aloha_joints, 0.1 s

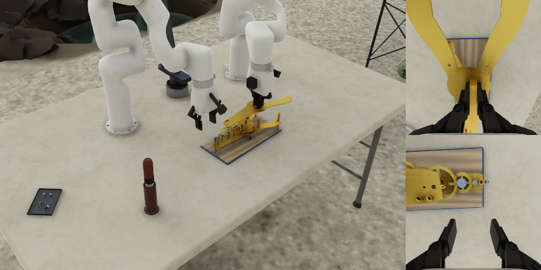R joints -8 -19 44 156 17 34 22, 358 -144 106, 12 0 -99, 0 -100 0, 59. L joints -2 7 40 124 -9 53 136, 432 56 148, 0 6 -100, 100 3 0, 11. Camera 1324 -1012 1020, -60 53 -60, 65 76 2
[-0.036, 0.131, 0.706, 2.156, -0.160, 0.929, 2.367, 0.12, -0.143, -0.336, 0.776, 2.715, 0.291, 0.595, 0.378, 0.67]

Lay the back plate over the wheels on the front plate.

[0.008, 0.194, 0.709, 2.104, -0.203, 0.934, 2.442, 0.00, -0.143, -0.335, 0.776, 2.715, 0.292, 0.595, 0.377, 0.67]
